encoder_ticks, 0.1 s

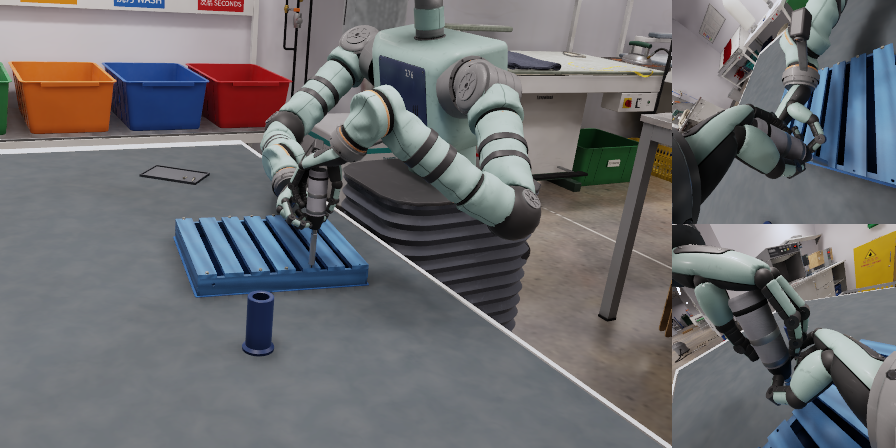R joints 68 -1 -56 68 64 -29 71, 462 301 120, -38 83 -40, 91 42 0, 11, tips 14 23 90, 14 55 91, 5 38 53. L joints 28 56 6 117 113 -108 18, 464 295 158, 0 0 -100, -64 77 0, 37, tips 13 -14 104, 20 -64 106, 6 -63 105. Torso joints 187. Base. Camera 1022 1359 567, -46 -82 -35, -88 46 9
2817,2040,1410,2820,2780,1724,2853,11,14,23,90,14,55,91,5,38,53,2371,2681,2121,3375,3334,824,2255,37,13,-14,104,20,-64,106,6,-63,105,187,0,0,2048

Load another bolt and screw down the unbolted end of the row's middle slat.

2824,2042,1400,2817,2778,1730,2861,0,16,36,85,17,41,84,5,38,53,2369,2677,2119,3371,3329,823,2249,37,13,-14,104,20,-64,106,6,-63,105,186,0,0,2048
